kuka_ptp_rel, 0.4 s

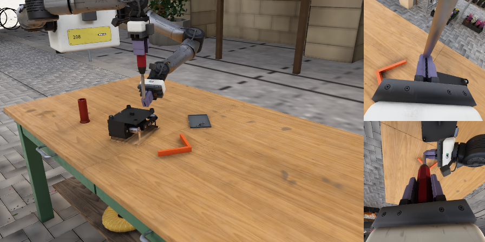R joints 101 10 -93 70 101 -92 21, 592 2 1146, -1 0 -100, -64 77 0, 30. L joints 68 34 -96 100 14 -20 -119, 581 13 948, 57 -71 -42, -78 -62 0, 2. Torso joints 375. Base. Camera 1633 -539 1363, -76 52 -39, 57 82 -2

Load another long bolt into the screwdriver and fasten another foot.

R: PTP_REL {A1 -0.11, A2 -0.03, A3 0.04, A4 -0.08, A5 -0.03, A6 0.06, A7 1.29}
R: GRIP(0.4)
L: GRIP(0.0)
